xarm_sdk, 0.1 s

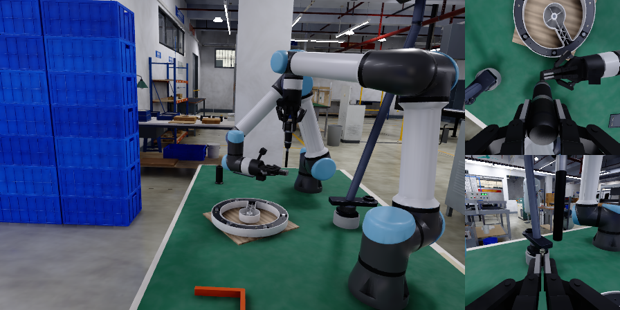R 254 -123 174, -87 50 0, 50 87 1, 3. L 243 -98 382, 1 -1 -100, 77 -64 1, 29. Camera 462 1150 542, 1 -97 -23, -100 -2 3
right.set_servo_cartesian([254.2, -122.8, 174.1, 93.6, -89.5, -123.4])
right.set_gripper_position(26)
left.set_servo_cartesian([243.4, -97.7, 382.3, 179.2, 0.2, 50.3])
left.set_gripper_position(291)

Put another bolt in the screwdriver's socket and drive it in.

right.set_gripper_position(30)
left.set_servo_cartesian([238.9, -109.3, 378.8, 179.1, 0.4, 50.3])
left.set_gripper_position(1)
